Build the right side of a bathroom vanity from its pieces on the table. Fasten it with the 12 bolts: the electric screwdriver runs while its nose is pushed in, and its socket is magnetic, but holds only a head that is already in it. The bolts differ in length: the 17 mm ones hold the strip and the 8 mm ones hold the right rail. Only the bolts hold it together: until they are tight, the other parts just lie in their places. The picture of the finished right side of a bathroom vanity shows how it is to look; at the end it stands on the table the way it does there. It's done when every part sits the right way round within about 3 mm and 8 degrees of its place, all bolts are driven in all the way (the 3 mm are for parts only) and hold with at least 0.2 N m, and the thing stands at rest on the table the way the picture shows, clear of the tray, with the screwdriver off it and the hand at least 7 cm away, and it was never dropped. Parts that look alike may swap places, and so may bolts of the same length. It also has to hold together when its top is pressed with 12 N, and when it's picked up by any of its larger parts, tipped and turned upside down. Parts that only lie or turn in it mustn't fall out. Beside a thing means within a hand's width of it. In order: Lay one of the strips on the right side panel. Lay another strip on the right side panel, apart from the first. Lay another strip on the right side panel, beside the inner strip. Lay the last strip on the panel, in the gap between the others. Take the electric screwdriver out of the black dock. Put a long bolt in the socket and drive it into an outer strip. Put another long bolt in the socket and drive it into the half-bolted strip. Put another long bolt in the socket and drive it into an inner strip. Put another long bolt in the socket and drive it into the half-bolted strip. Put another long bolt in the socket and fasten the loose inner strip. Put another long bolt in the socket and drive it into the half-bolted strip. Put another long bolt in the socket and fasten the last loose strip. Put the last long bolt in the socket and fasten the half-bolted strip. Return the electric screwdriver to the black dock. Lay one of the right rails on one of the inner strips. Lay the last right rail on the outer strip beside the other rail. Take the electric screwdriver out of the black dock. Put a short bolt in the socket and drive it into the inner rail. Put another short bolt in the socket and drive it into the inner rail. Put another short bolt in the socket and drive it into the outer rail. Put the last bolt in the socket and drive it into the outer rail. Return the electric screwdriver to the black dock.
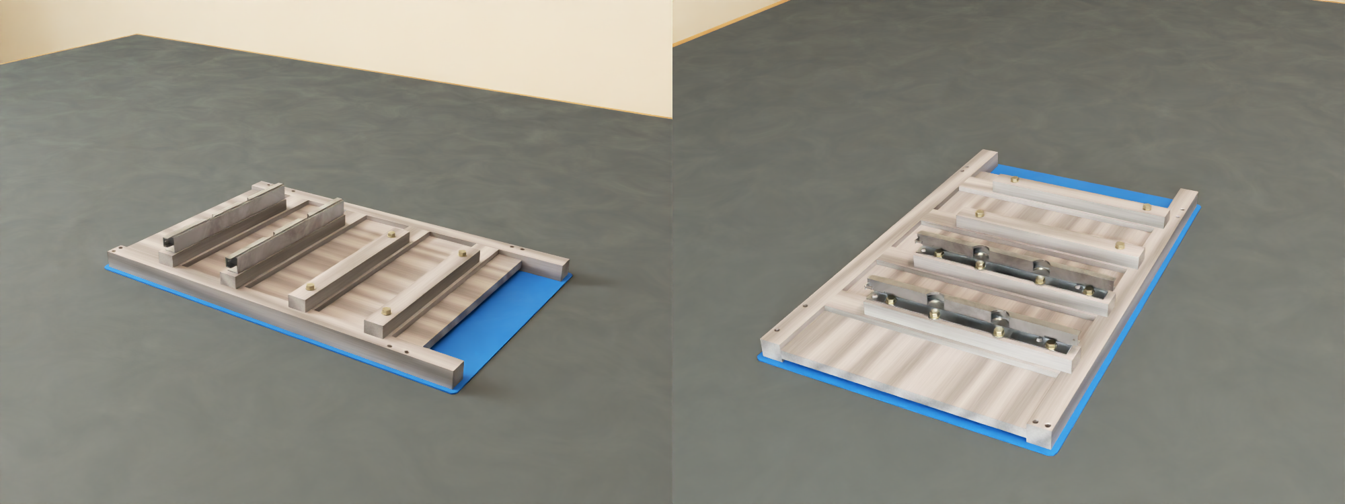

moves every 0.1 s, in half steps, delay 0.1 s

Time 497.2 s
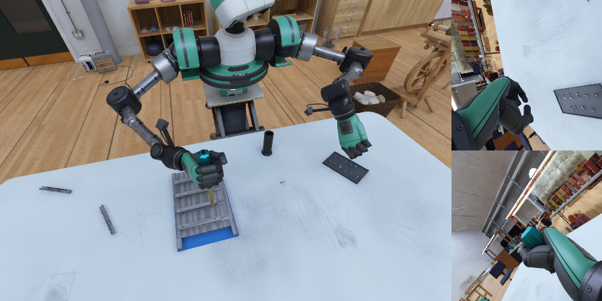C543 R496592343600494506505481402000t536564603i520536571m505535572r491530569l480528568e396600430 L604626387569573506525469592000t517464606i518443608m506456574r490460566l479461559e623590472

L537466575499498537500
L537468575499498537500
L537470575497500538500
L538470574496500537500
L538472574496500537500
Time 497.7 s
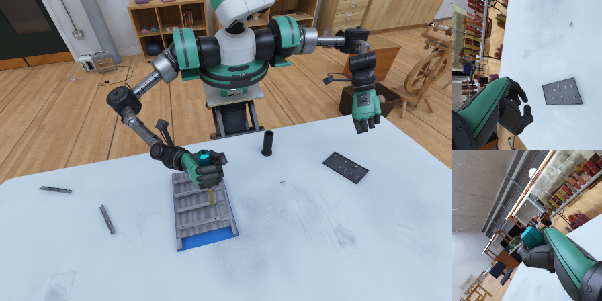C543 R496592343600494506505481402000t536564603i520536571m505534572r491530569l480528568e396600430 L613619406542591504533481592000t517464606i518443608m506456574r490460566l479461559e630580501

L538472574497500538500
L540470575497500538500e474466593
L537468569497500535500
L532470565496500534500
L525480553498500528500
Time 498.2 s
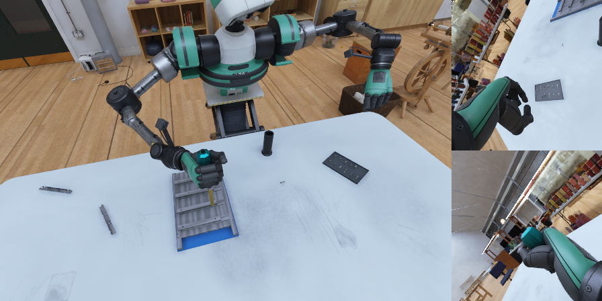C543 R496592343600494506505481402000t536564603i520536571m505534572r491530569l480528568e396599430 L621612424512599501537494593000t517464606i518443608m506456574r490460566l479461559e625570527

L520484537498500520500
L512492519
L505496507
L500498503501500501500
hold
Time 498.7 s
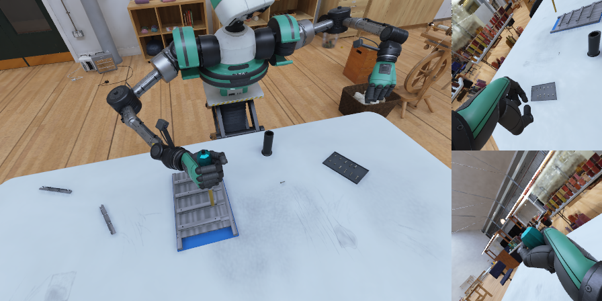C543 R496592343600494506505481402000t536564603i520536571m505534572r491530569l480528568e396599430 L623610431501600500538500593000t517464606i518443608m506456574r490460566l479461559e621568534

L500500500
hold
hold
hold
hold
hold
hold
hold
hold
hold
Rm500509481
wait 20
Rm499509480
hold
hold
hold
Rl498511480
hold
Ri500509481
hold
hold
hold
hold
Ri501509481
hold
Rm500509480
hold
hold
hold
hold
hold
Ri502509481
hold
hold
Rl498511479
hold
Rt498510494
hold
hold
Ri501509481r498509478
hold
hold
Rt498510493
hold
hold
hold
hold
Rl499511479
hold
hold
Rm500509481r499510477
hold
hold
Rl498511480
hold
hold
hold
hold
hold
Rr499510478
hold
hold
hold
hold
hold
Rt497510494
hold
hold
hold
hold
hold
Rm499509480
Rt498510494
hold
hold
hold
hold
hold
hold
hold
hold
hold
hold
hold
hold
Rm500509481
hold
Ri500509481
hold
hold
Ri501509481
hold
hold
hold
hold
hold
hold
hold
hold
hold
hold
hold
hold
hold
Ri502509481
Rm500509480
hold
hold
hold
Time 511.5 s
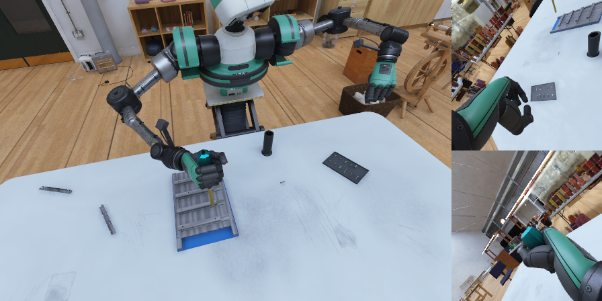C543 R496592343600494506505481402000t536564603i520536571m506534572r491529569l480528568e396599430 L623610430500600500538500593000t517464606i518443608m506456574r490460566l479461559e621568534

hold
Ri501509481
hold
hold
hold
hold
hold
hold
hold
hold
hold
hold
hold
hold
Rr498510478
hold
hold
Rm499509481
hold
hold
hold
hold
hold
Rr499510478
hold
hold
hold
hold
hold
hold
Rm500509480
hold
hold
hold
hold
hold
hold
hold
hold
hold
hold
hold
hold
hold
hold
hold
hold
hold
hold
hold
hold
Rm500509481r499510478
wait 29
Rm499509480
hold
hold
Ri501509481
hold
hold
Rt498510494
hold
hold
hold
hold
hold
hold
Rt498510493m500509481
hold
hold
hold
hold
hold
hold
hold
hold
hold
hold
hold
hold
hold
hold
hold
hold
hold
hold
hold
hold
hold
hold
hold
Rt497510494
hold
hold
hold
Rm500509480
hold
Rt498510494
hold
hold
hold
hold
hold
hold
hold
hold
hold
hold
hold
hold
hold
hold
hold
hold
hold
hold
hold
hold
hold
hold
Rm499509481
Rr498510478l499512481
hold
hold
hold
Rl498511480
hold
Rr499510478
hold
hold
Rm500509481
hold
hold
hold
hold
hold
hold
hold
hold
hold
hold
Ri502509481
Rr499510478
hold
hold
hold
Rm500509480
Ri501509481
hold
hold
hold
hold
Rt498510494
hold
hold
hold
hold
hold
hold
Rt498510493l498511479
hold
hold
hold
hold
hold
hold
hold
hold
hold
hold
Rm500509481
hold
hold
hold
hold
hold
hold
hold
hold
hold
hold
Rm499509481
hold
hold
Rt497510494
hold
hold
hold
hold
hold
Rt498510494
hold
hold
Rm500509481
hold
hold
hold
hold
hold
hold
hold
hold
hold
hold
hold
hold
hold
hold
hold
hold
hold
Rl499511479
hold
hold
hold
Rl498511479
hold
Rm500509480
hold
hold
hold
hold
hold
hold
hold
hold
hold
Rr499510479
hold
hold
hold
hold
hold
hold
hold
hold
hold
Rm500509481
hold
hold
hold
hold
hold
hold
Rt498510494
hold
hold
Rl499511480
Rm499509481
hold
hold
Rt498510493l498511480
hold
hold
hold
hold
hold
hold
hold
Rm500509481
hold
hold
hold
hold
hold
Rr498510478
hold
hold
hold
hold
hold
hold
Rr499510478
hold
hold
hold
hold
hold
hold
hold
hold
hold
hold
Ri501509482
hold
hold
Rt497510494
hold
hold
hold
hold
Rt498510494
Rr499510479
hold
hold
hold
hold
hold
hold
hold
hold
hold
hold
hold
hold
Rm500509480
hold
hold
hold
hold
hold
Ri502509481
hold
hold
hold
hold
hold
hold
Rt498510494
Ri501509481
hold
hold
hold
hold
Rm500509481
Rt498510493
hold
Rr499510478
hold
hold
hold
hold
hold
Rm499509481
hold
hold
hold
hold
hold
hold
hold
hold
hold
hold
Rm500509481
Rt497510494
hold
hold
hold
hold
hold
hold
Rt498510494
hold
hold
hold
hold
hold
hold
hold
hold
hold
Rr498510479
hold
hold
hold
hold
hold
hold
Ri501509482r499510479
hold
hold
hold
hold
hold
hold
hold
hold
hold
hold
hold
hold
hold
hold
hold
hold
hold
Rl499511479
hold
hold
hold
hold
hold
Ri501509481
Rl498511480
hold
hold
hold
hold
Rr499510478
hold
hold
hold
hold
hold
hold
hold
hold
hold
Rm500509480
Ri502509481
hold
hold
hold
hold
hold
hold
hold
hold
hold
hold
Ri501509482r499510479
hold
hold
hold
hold
hold
hold
hold
hold
Rm499509481
hold
hold
hold
hold
Rt498510494
hold
Ri501509481m500509481
hold
hold
Rl499511480
hold
hold
hold
Rt498510493
Rl498511480
hold
hold
hold
hold
hold
hold
hold
hold
hold
hold
hold
hold
hold
hold
hold
hold
hold
hold
Rt497510494
hold
Rr498510478
hold
hold
hold
hold
Rt498510494
hold
hold
hold
Rr499510479
hold
hold
hold
hold
hold
hold
hold
hold
hold
hold
hold
hold
Ri502509482
hold
hold
hold
hold
Rr499510478
hold
hold
hold
hold
hold
hold
hold
Ri501509481
hold
hold
hold
hold
Rt498510494
hold
hold
hold
hold
hold
hold
hold
Rt498510493
Rr499510479
hold
hold
hold
hold
hold
hold
hold
hold
hold
hold
hold
hold
hold
hold
hold
hold
hold
Ri501509482
hold
hold
hold
hold
hold
Rt497510494
hold
hold
hold
hold
hold
Rt498510494
hold
Rm500509480
hold
hold
hold
hold
hold
hold
hold
hold
hold
hold
hold
hold
hold
hold
hold
hold
hold
Rm500509481
hold
Rr498510478
Ri502509481
hold
hold
hold
hold
hold
hold
hold
Ri501509481m499509481r499510479
hold
hold
hold
hold
hold
Rt498510494
hold
hold
Rm500509481
hold
hold
hold
Rt498510493
hold
hold
hold
hold
hold
hold
hold
hold
hold
hold
hold
hold
Rr499510478
hold
hold
hold
hold
hold
Rl499511480
hold
hold
hold
hold
Rl498511480
hold
hold
Rt497510494
hold
hold
Ri501509482
hold
hold
Rt498510494
hold
Rr499510479
hold
hold
hold
hold
hold
hold
hold
hold
hold
hold
hold
hold
hold
hold
hold
Ri502509481
hold
hold
hold
hold
hold
hold
hold
hold
hold
hold
hold
Ri501509481
hold
hold
hold
hold
hold
Rt498510494
hold
hold
hold
hold
hold
hold
hold
Rt498510493
hold
hold
hold
hold
hold
hold
hold
Ri501509482
hold
hold
hold
hold
hold
hold
hold
hold
Rr498510478
hold
hold
hold
hold
hold
hold
Rt497510494
hold
Rr499510479
hold
hold
hold
Rt498510494
Rm500509480
hold
hold
hold
hold
hold
hold
hold
hold
Ri502509481
hold
hold
Rl499511480
L497500500500502500500
L488506495500510500500
L477514487500518500500
Rm500509481 L465522479499528501500
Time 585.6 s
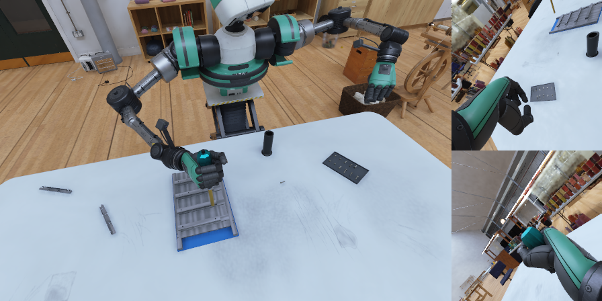C543 R496592343600494506505481402000t536564603i520536571m506534571r491529569l480528568e396599430 L622610430500600500540500591000t517464606i518443608m506456574r490460566l479461559e622569533

Rl498511480 L457528473499534501500
Ri501509481 L452530472499538501500
L452528472499540501500
L451528471499540501500
L451528471499538501500
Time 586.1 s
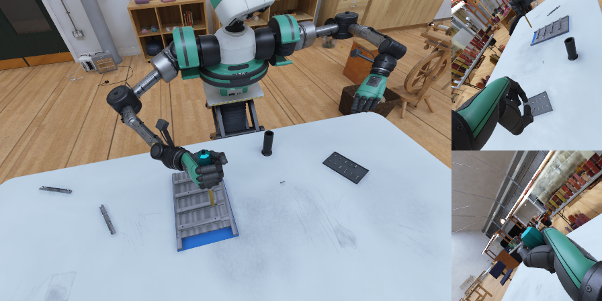C543 R496592343600494506505481402000t536564603i520536571m506534572r491529569l480528568e396599430 L612617423499600500566501575000t517464606i518443608m506456574r490460566l479461559e626572523

L449526469499538501500
Rr499510478 L451524471499538501500
L451524471499538501500
L451526471499538501500
L449528469499538501500
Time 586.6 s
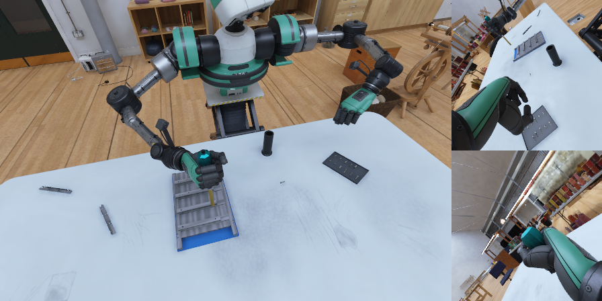C543 R496592343600494506505481402000t536564603i520536571m506534572r491529569l480528568e396599430 L599624415498600500588502548000t517464606i518443608m506456574r490460566l479461559e630577507

L451528471499538501500
L452528469499538501500
L452526469499538501500
Rt498510494 L451526468499538501500e486518424
L451526468499538501500
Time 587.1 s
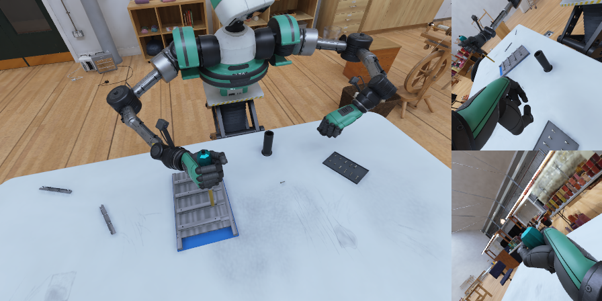C543 R496592343600494506505481402000t536564603i520536571m506534572r491529569l480528568e396599430 L586632407496600500599504515000t517464606i518443608m506456574r490460566l479461559e629584489

L451526468499538501500
Rm499509481 L451526471499538501500
L451526468499538501500
L451528468499540501500
L451530468499540501500
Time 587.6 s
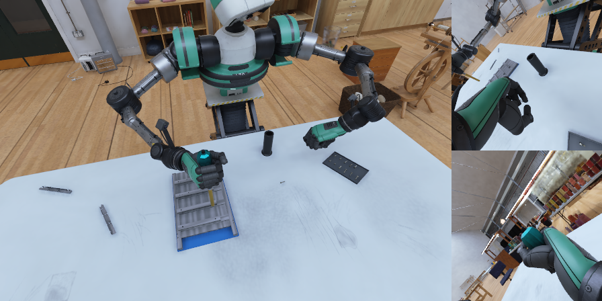C543 R496592343600494506505481402000t536564603i520536571m505534572r491529569l480528568e396600430 L573639399495600501598505480000t517464606i518443608m506456574r490460566l479461559e622589469

L451530468499538501500
Rt498510493r499510479 L451526468499538501500
L452526469497538500500
L451526471497538500500e437504439
Rm500509481 L452528472499538501500
